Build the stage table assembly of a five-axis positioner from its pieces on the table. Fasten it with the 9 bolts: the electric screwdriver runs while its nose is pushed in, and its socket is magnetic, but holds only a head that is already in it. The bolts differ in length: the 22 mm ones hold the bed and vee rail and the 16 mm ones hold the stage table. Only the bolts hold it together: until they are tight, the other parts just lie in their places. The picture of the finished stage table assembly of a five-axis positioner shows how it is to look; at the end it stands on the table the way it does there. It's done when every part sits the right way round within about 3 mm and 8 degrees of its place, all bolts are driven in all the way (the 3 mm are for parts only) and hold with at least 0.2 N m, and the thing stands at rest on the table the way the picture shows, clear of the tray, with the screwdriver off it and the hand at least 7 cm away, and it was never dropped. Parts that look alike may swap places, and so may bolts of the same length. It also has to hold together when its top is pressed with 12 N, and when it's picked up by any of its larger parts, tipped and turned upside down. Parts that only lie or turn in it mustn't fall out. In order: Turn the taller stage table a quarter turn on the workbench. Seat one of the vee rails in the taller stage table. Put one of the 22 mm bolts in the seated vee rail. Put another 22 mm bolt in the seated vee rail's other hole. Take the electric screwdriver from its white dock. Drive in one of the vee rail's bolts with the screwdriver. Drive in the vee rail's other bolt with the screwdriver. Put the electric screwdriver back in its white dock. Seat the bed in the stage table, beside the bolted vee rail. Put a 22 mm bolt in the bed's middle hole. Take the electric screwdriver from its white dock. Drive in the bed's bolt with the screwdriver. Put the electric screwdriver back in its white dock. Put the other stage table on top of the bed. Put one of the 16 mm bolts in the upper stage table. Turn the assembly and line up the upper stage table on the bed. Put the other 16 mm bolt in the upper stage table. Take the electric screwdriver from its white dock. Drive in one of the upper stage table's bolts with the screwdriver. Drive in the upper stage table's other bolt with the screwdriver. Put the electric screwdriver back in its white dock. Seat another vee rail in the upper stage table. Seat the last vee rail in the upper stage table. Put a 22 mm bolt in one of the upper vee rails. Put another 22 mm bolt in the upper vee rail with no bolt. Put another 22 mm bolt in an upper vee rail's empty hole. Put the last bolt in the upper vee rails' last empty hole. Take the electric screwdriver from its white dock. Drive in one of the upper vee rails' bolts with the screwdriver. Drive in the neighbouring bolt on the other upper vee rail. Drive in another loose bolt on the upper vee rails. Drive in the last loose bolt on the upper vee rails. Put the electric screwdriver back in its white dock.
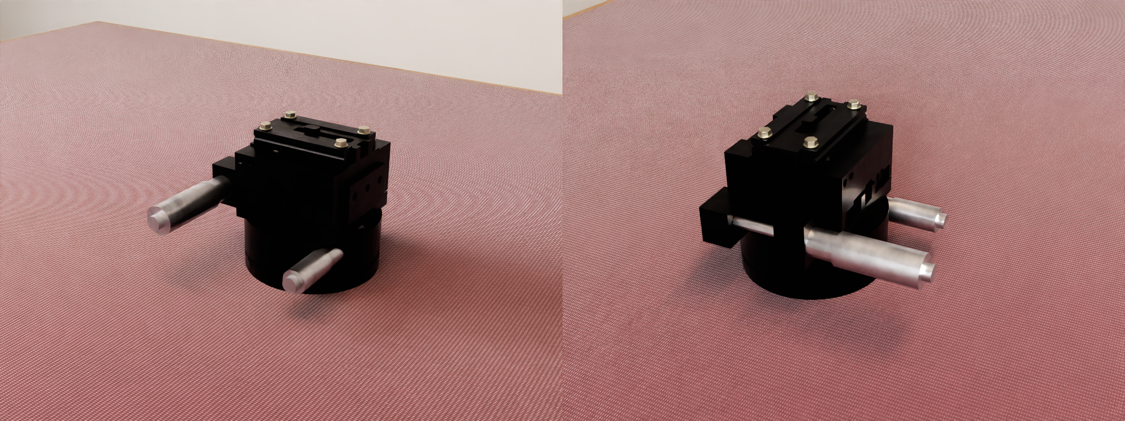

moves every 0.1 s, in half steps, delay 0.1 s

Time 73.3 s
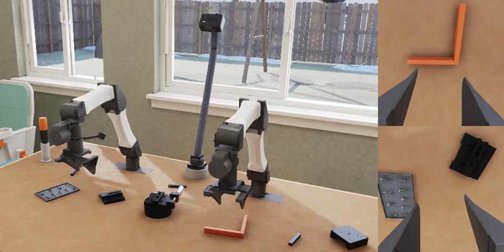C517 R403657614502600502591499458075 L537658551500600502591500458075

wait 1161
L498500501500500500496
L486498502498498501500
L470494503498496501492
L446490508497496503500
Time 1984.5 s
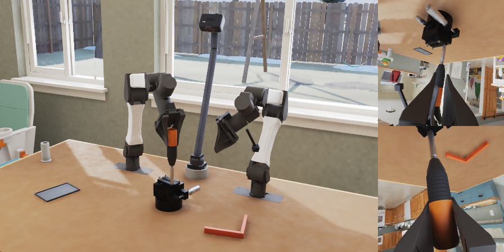C517 R488620590531571436589503546036 L525625596419559500500500400017

R460626581
hold
hold
hold
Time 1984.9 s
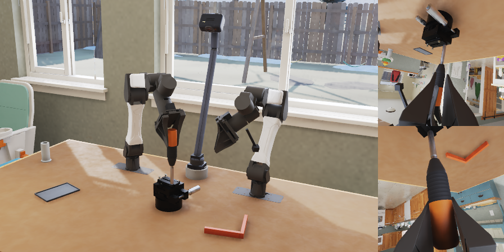C517 R488620589531571436589503545036 L525625596419559500500500400017

hold
R460626581
R461626583
hold
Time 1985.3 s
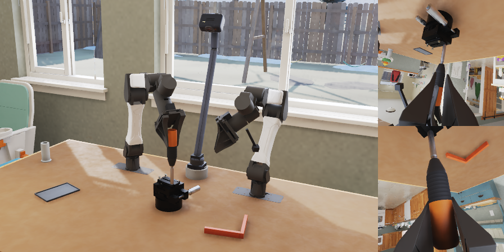C517 R487620589530571436589503545036 L525625596419559500500500400017

hold
hold
hold
hold
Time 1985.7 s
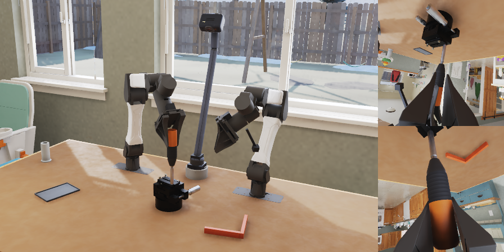C517 R488620590531570436589503546036 L525625596419559500500500400017

R460628581
hold
hold
hold
hold
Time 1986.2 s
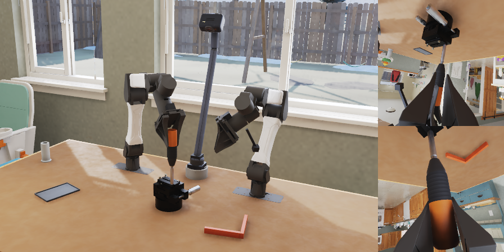C517 R488620590531570436589503546036 L525625596419559500500500400017

hold
hold
hold
hold
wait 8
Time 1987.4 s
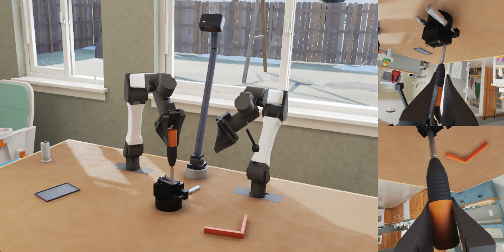C517 R488620590531570436589503546036 L525625596419559500500500400017

hold
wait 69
R465616571554500527500
R472596559544500522500
R478574544535500519500
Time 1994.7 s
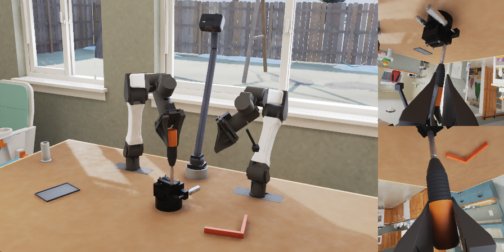C517 R488620589531570436589503546036 L525625596419559500500500400017

R485554532525500513500
R489530520516500510500
R496506507506500505500
R501482496498500499500
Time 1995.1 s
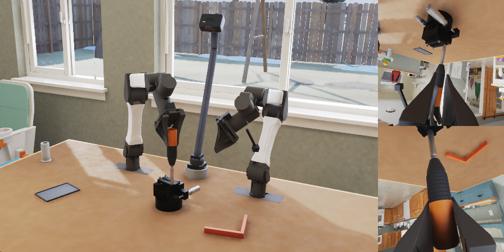C517 R488619589531569435589503546036 L525625596419559500500500400017

R508456485488500495500
R511438482483500493500
R507426483
R500418492
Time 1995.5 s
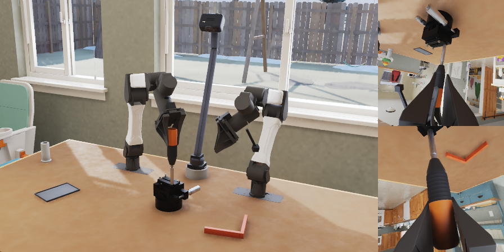C517 R488618588531570435589503546036 L525625596419559500500500400017

R484412503479504492500
R471420515479504492500
R460432520481508491500
R456442520481508491500
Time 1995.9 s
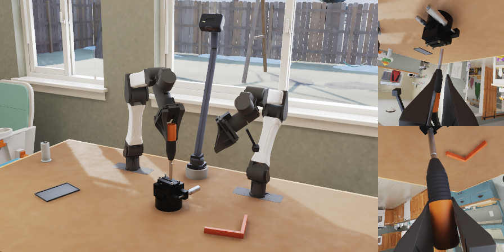C517 R485614591530570435589504545036 L525625596419559500500500400017

R462454520483508493500
R470460518483506493500
R479462513483504493500
R487462504483504493500
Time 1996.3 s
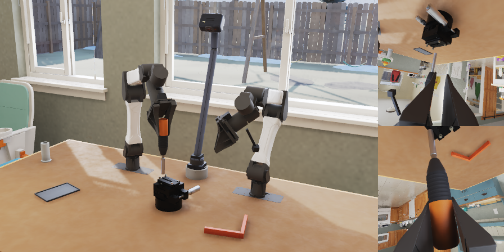C517 R478612596527569433591504541036 L525625596419559500500500400017

hold
R500456487
hold
hold
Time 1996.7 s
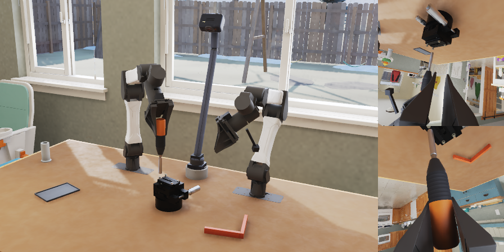C517 R476612598526570433592504540036 L525625596419559500500500400017

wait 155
R504458486
R504462484
R502468485
R504470484
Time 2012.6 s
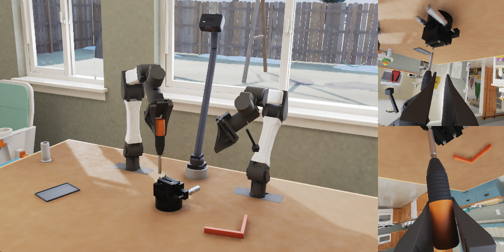C517 R476613599526570433592504540036 L525625596419559500500500400017

R505472484
R507472481483500493500
R506470479486500494500
R509466481
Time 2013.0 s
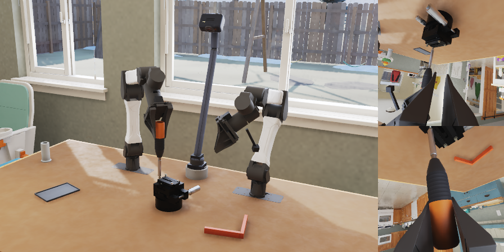C517 R475616599526570434592504540036 L525625596419559500500500400017

R509468483486500494500
R510470484486498494500
R509472489488498495500
R505474490
R501474489488500495500
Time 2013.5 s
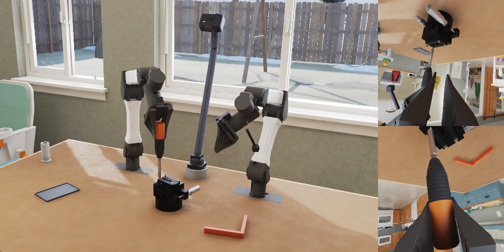C517 R476616599526571434591504540036 L525625596419559500500500400017

R498474486488502495500
R499474484
R502472480486502494500
R506470479
R513470479486500494500
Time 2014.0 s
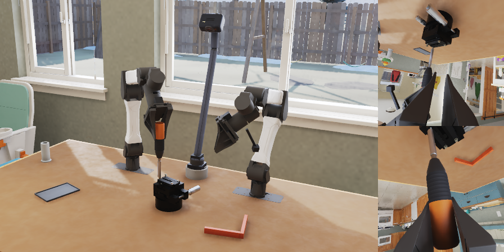C517 R475616598525571434592504540036 L525625596419559500500500400017

R514470483486498494500
R515470489488498495500
R512472492
R506472494
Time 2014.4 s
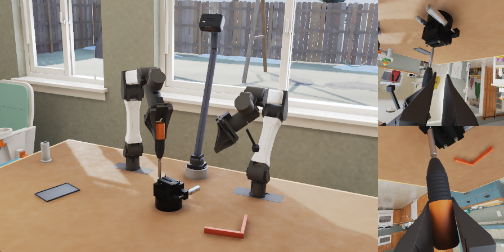C517 R476616598526571434591504540036 L525625596419559500500500400017

R498472492490500495500
R495472489490502495500
R495470483488504495500
R498470480486504494500
R505470482486500494500
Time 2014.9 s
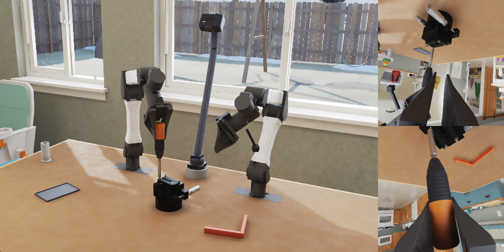C517 R475616598525571434592504539036 L525625596419559500500500400017

R508470485486498496500
R509470487
R507470488
hold
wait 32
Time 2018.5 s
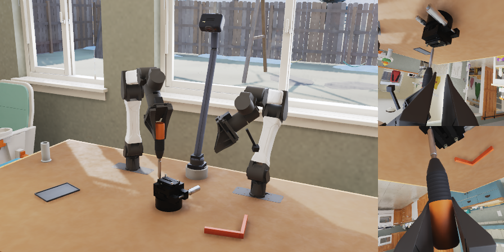C517 R476616598526571434592504540036 L525625596419559500500500400017

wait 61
R504470486488500495500
hold
hold
hold
hold
hold
hold
hold
hold
hold
hold
hold
hold
hold
hold
hold
hold
hold
hold
hold
hold
hold
hold
hold
hold
hold
hold
hold
hold
hold
hold
hold
hold
hold
hold
hold
hold
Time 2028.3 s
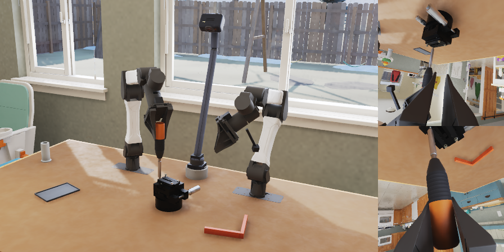C517 R476616598525571434592504540036 L525625596419559500500500400017

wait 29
R508464485
R511456482
R511454480486498494500
R511454482
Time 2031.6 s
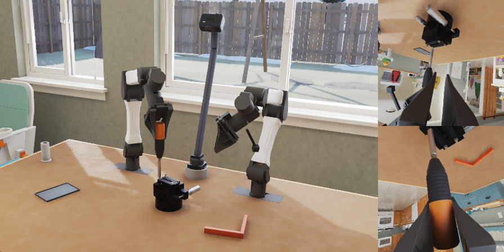C517 R476616598525572435592504540036 L525625596419559500500500400017

R512456486
hold
R510464484
R509468483486500494500
R509472481
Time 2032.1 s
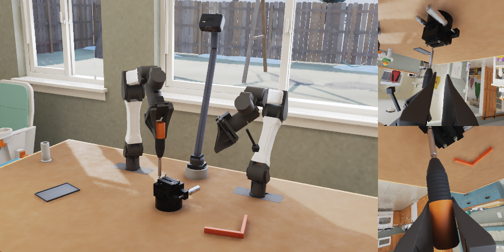C517 R476615598525572435592504540036 L525625596419559500500500400017

R507472481
R510472486488498493500
R514474490488498495500
R510474491488498495500
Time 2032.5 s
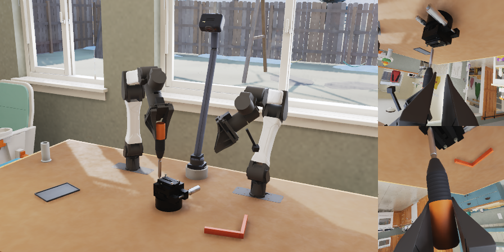C517 R476616597525573436592504540036 L525625596419559500500500400017

R505474490488500495500
R501474489
R500474485488502495500
R501472483
R504472480486502494500
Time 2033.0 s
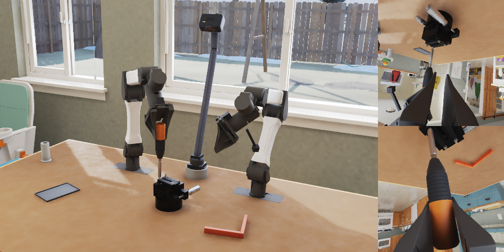C517 R476616597525573436592504540036 L525625596419559500500500400017

R509470481486500494500
R514472483486498494500
R514472485
R516474491488498493500
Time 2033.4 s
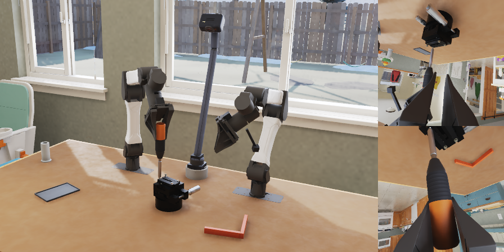C517 R477616598525573436591504540036 L525625596419559500500500400017

R513474494490498495500
R505476494490500495500
R498476492490502495500
R495474489490502495500
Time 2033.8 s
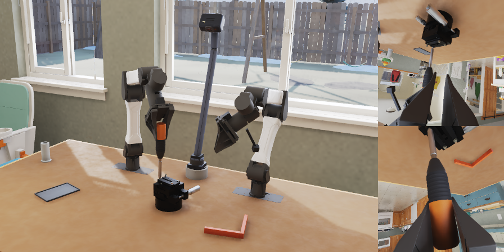C517 R477616598525573436591504540036 L525625596419559500500500400017

R497474484488504493500
R498472480
R505472482488500493500
R509470489488498495500
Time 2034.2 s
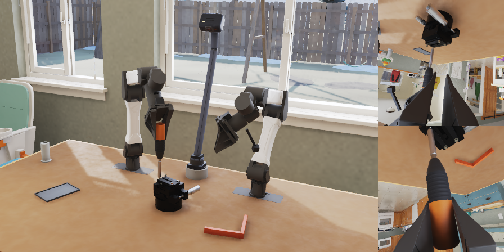C517 R476616597524573436592504539036 L525625596419559500500500400017

R509470489
R507472488
hold
hold
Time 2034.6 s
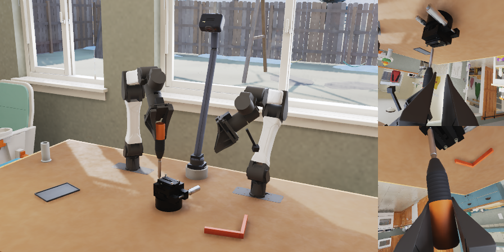C517 R476616598525573436592504540036 L525625596419559500500500400017

hold
hold
hold
hold
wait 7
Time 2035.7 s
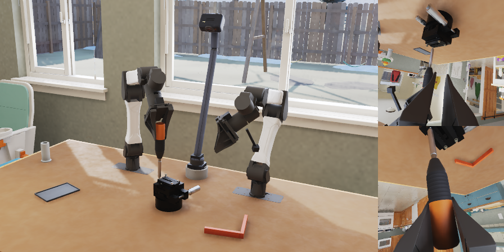C517 R476616598525573436592504540036 L525625596419559500500500400017

hold
hold
hold
hold
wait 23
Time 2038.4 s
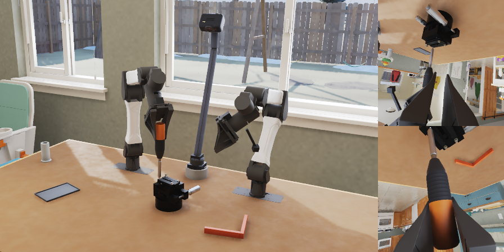C517 R476616598525573436592504540036 L525625596419559500500500400017

hold
hold
hold
hold
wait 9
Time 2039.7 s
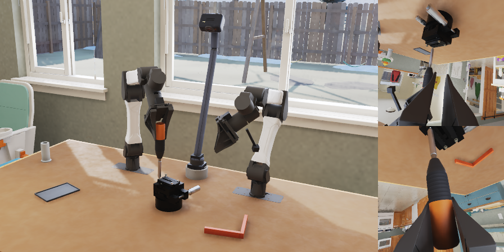C517 R476616598525573436592504540036 L525625596419559500500500400017

hold
hold
hold
hold
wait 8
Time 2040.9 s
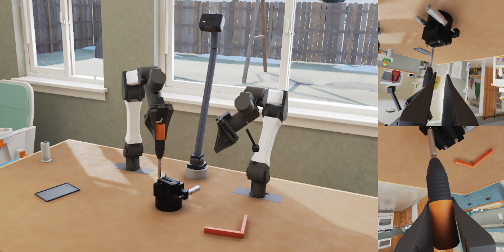C517 R476616598525573436592504540036 L525625596419559500500500400017

hold
hold
hold
hold
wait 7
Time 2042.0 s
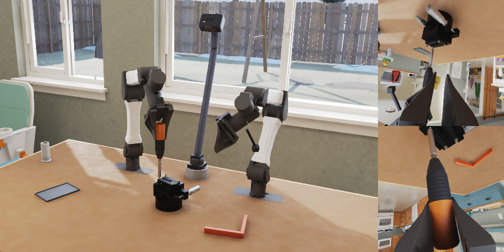C517 R476616598525573436592504540036 L525625596419559500500500400017

hold
hold
hold
hold
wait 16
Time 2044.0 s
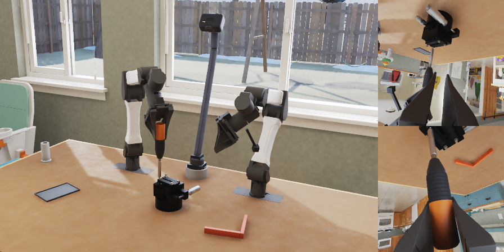C517 R476616598525573436592504540036 L525625596419559500500500400017

hold
hold
hold
hold
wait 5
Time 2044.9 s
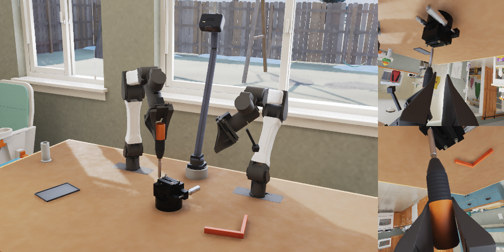C517 R476616598525573436592504540036 L525625596419559500500500400017

hold
hold
hold
hold
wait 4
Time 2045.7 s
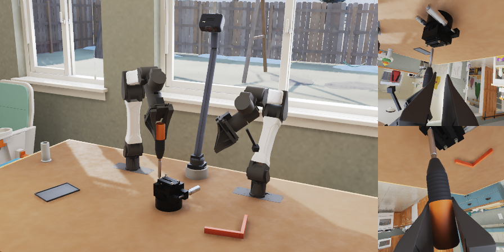C517 R476616598525573436592504540036 L525625596419559500500500400017

hold
hold
hold
hold
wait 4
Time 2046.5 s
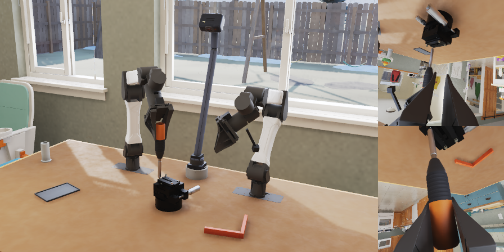C517 R476616598525573436592504540036 L525625596419559500500500400017

hold
hold
hold
hold
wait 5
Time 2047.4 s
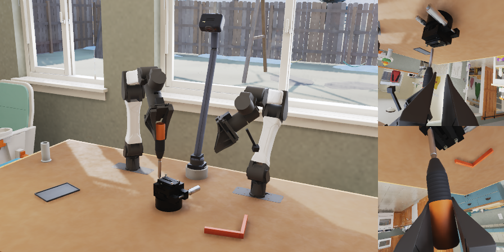C517 R476616598525573436592504540036 L525625596419559500500500400017

hold
hold
hold
hold
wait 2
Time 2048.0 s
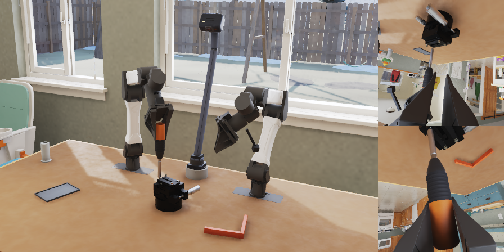C517 R476616598525573436592504540036 L525625596419559500500500400017

hold
hold
hold
hold
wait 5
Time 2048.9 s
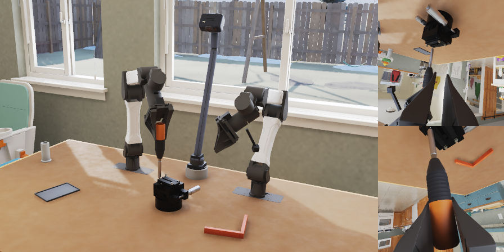C517 R476616598525573436592504540036 L525625596419559500500500400017

hold
hold
hold
hold
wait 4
